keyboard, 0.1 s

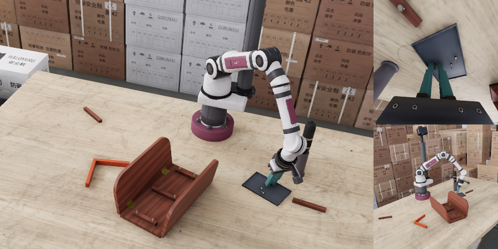R 379 1178 1293, -11 95 29, -93 0 -36, 13. Camera 1195, 4 59 81, 100 -7 0

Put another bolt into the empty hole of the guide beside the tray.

> x13
